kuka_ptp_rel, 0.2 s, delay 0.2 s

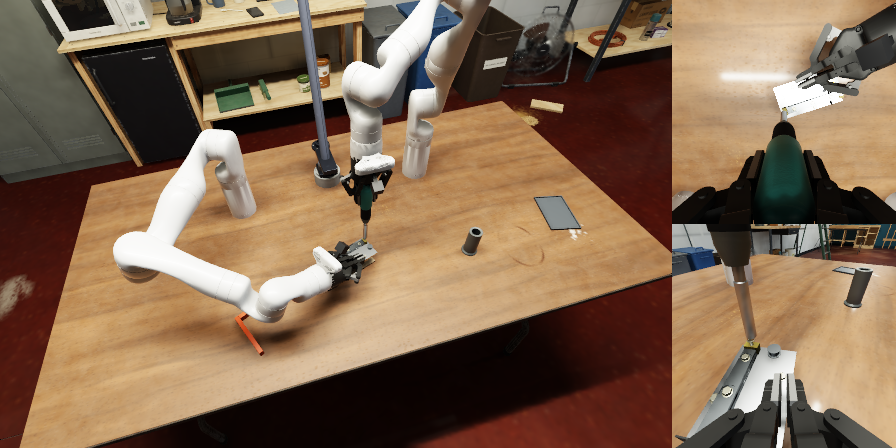R joints -27 90 -72 88 17 54 95, 440 -17 73, -44 80 -41, 87 48 0, 4. L joints 13 26 -46 92 20 70 117, 369 29 255, 1 0 -100, 0 -100 0, 35. Camera 1001 -186 923, -64 13 -76, 26 96 -5

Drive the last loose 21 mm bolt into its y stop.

R: GRIP(6.1)
L: PTP_REL {A1 0.22, A2 0.08, A3 0.02, A4 -0.13, A5 0.05, A6 0.07, A7 -0.19}
L: GRIP(25.7)
